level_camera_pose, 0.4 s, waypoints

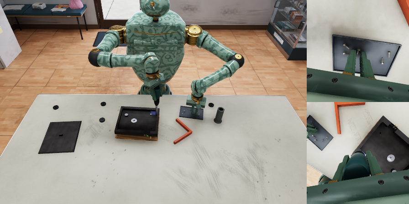R 21 794 908, 18 97 -18, -69 0 -73, 37. L 254 974 958, 0 100 0, -96 0 27, 11. Base. Camera 991, 0 68 74, 100 0 0
R505699477518597482431500427037 L564743490500600500404500527011 B500500500

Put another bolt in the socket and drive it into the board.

R505700477519597483431500427000 L564739489500600500400500508010
